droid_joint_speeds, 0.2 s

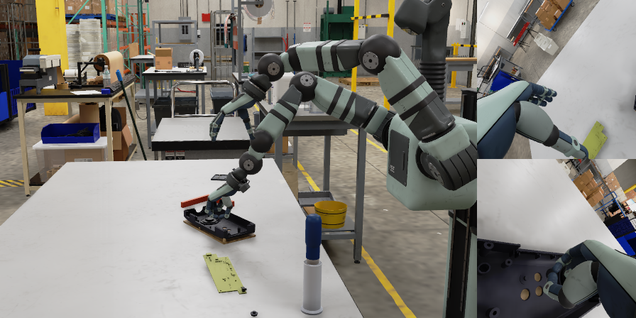R joints 121 17 28 94 35 10 -1, 598 -210 40, 0 0 -100, 97 -26 0, 0, tips 14 32 91, 16 46 91, 5 37 54, -9 36 48. L joints 149 -9 46 73 49 -34 -5, 562 -20 327, 0 0 -100, -100 0 0, 81, tips 13 10 103, 18 -89 104, 3 -89 105, -11 -90 102. Torso joints 630. Base. Camera 638 1429 589, -6 -97 -22, -100 6 -1

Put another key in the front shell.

[-0.10, -0.02, -0.02, -0.05, -0.05, 0.05, 0.00, 1.00, 0.000, 0.000, 0.000, 0.000, 0.000, 0.000, 0.000, 0.000, 0.000, 0.000, 0.000, 0.000, 0.00, 0.00, 0.00, 0.00, 0.00, 0.00, 0.00, 0.00, 0.000, 0.000, 0.000, 0.000, 0.000, 0.000, 0.000, 0.000, 0.000, 0.000, 0.000, 0.000, 0.000, 0.000, 0.000, 0.00]
